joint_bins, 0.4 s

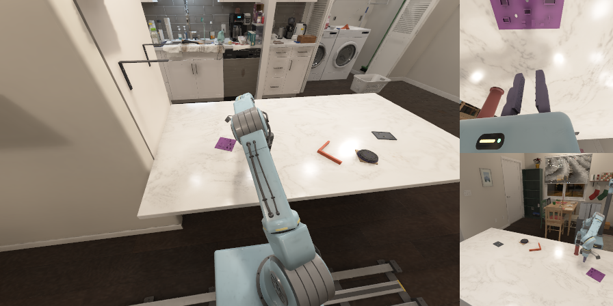R joints -14 55 -28 61 1 82 66, 718 17 845, 0 0 -100, 98 -21 0, 20. Torso joints 406. Base. Camera 21 175 1397, 71 -8 -70, -12 -99 0

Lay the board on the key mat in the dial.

118 150 120 95 133 145 175 71 128 128 128 128
